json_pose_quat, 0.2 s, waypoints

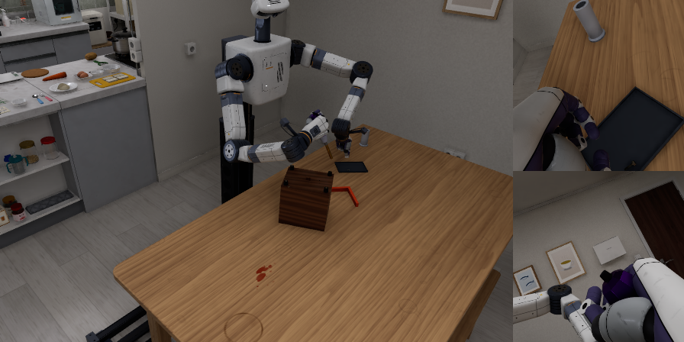R 477 -136 399, -58 81 -10, 65 53 55, 0, tips 35 64 103, 20 38 68, 5 36 68, -9 32 64, -21 30 62. L 461 199 73, 18 2 -98, 45 -89 7, 5, tips 18 -33 107, 18 -62 108, 6 -44 74, -10 -40 66, -21 -39 59. Base. Camera 1310 -1392 1065, -57 63 -53, 73 69 2
{"right": {"position": [0.477, -0.136, 0.399], "rotation": [0.484, -0.137, -0.728, -0.466], "gripper": 0.000, "thumb": [0.035, 0.064, 0.103], "index": [0.020, 0.038, 0.068], "middle": [0.005, 0.036, 0.068], "ring": [-0.009, 0.032, 0.064], "little": [-0.021, 0.030, 0.062]}, "left": {"position": [0.461, 0.199, 0.073], "rotation": [0.012, 0.967, 0.236, 0.092], "gripper": 0.005, "thumb": [0.018, -0.033, 0.107], "index": [0.018, -0.062, 0.108], "middle": [0.006, -0.044, 0.074], "ring": [-0.010, -0.040, 0.066], "little": [-0.021, -0.039, 0.059]}, "base": [0.000, 0.000, 0.000]}

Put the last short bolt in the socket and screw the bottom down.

{"right": {"position": [0.477, -0.136, 0.400], "rotation": [0.482, -0.137, -0.730, -0.465], "thumb": [0.034, 0.066, 0.102], "index": [0.021, 0.047, 0.057], "middle": [0.005, 0.045, 0.057], "ring": [-0.010, 0.044, 0.053], "little": [-0.021, 0.039, 0.047]}, "left": {"position": [0.466, 0.186, 0.070], "rotation": [0.008, 0.957, 0.273, 0.092], "index": [0.018, -0.061, 0.109], "little": [-0.021, -0.039, 0.060]}}
